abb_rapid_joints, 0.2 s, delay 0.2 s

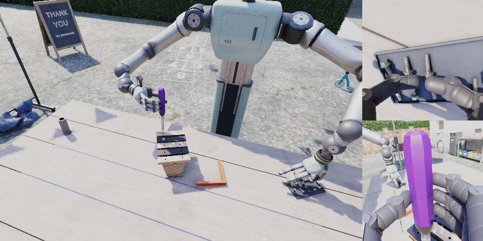R joints -3 54 2 96 -55 46 120, 498 -261 295, 33 94 -1, 94 -33 0, 21, tips 0 -21 145, 23 18 146, 0 18 146, -23 18 146. L joints 57 64 -86 85 -58 -5 36, 476 410 24, 4 -13 -99, -31 94 -14, 5, tips 0 12 129, 23 -102 129, 0 -10 131, -23 -103 129. Torso joints 807. Base. Camera 1213 66 807, -75 -24 -61, -33 94 3
T_ROB_R: MoveAbsJ [-3.0,53.7,1.8,96.4,-54.6,46.3,120.0], vmax, fine, tool0;
T_ROB_R: g_MoveTo 20.9;
T_ROB_R: Set_thumb [0.0,-21.0,144.5];
T_ROB_R: Set_index [23.0,17.7,145.8];
T_ROB_R: Set_middle [0.0,17.6,146.3];
T_ROB_R: Set_ring [-23.0,17.6,146.3];
T_ROB_L: MoveAbsJ [57.0,63.7,-86.1,85.4,-57.8,-5.4,35.9], vmax, fine, tool0;
T_ROB_L: g_MoveTo 4.7;
T_ROB_L: Set_thumb [0.0,12.1,129.0];
T_ROB_L: Set_index [23.0,-102.4,129.1];
T_ROB_L: Set_middle [0.0,-10.4,130.6];
T_ROB_L: Set_ring [-23.0,-102.6,129.2];
Set_torso [806.8];
Set_base [0.0,0.0,0.0];

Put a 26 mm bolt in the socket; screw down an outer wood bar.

T_ROB_R: MoveAbsJ [-2.2,53.4,-0.4,94.5,-54.5,46.8,118.0], vmax, fine, tool0;
T_ROB_R: g_MoveTo 5.9;
T_ROB_R: Set_thumb [0.0,9.7,128.8];
T_ROB_R: Set_index [23.0,1.4,139.6];
T_ROB_R: Set_middle [0.0,0.4,140.2];
T_ROB_R: Set_ring [-23.0,-0.3,138.3];
T_ROB_L: g_MoveTo 4.6;
T_ROB_L: Set_thumb [0.0,12.2,129.1];
T_ROB_L: Set_index [23.0,-102.3,129.0];
T_ROB_L: Set_middle [0.0,-10.6,130.7];
T_ROB_L: Set_ring [-23.0,-102.9,129.2];
Set_base [-0.2,0.0,0.0];
